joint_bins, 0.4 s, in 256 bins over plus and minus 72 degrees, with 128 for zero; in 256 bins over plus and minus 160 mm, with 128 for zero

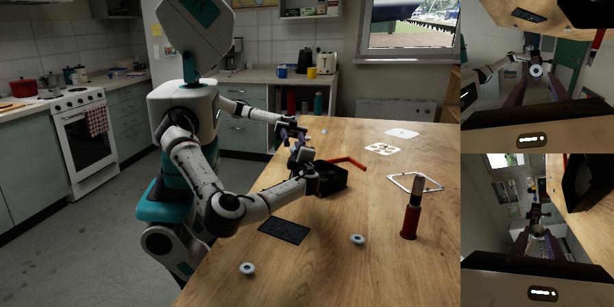R joints 50 54 -66 104 -23 44 12, 428 -20 206, -1 100 -3, -26 -3 -96, 41. L joints 43 55 -57 102 156 -50 102, 431 50 211, 0 -100 0, 97 0 -26, 56. Torso joints 298. Base. Camera 283 -1089 650, -8 92 -39, 100 7 -5

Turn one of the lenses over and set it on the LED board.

127 126 129 128 129 126 127 2 126 123 132 129 121 130 135 111 127 128 128 128
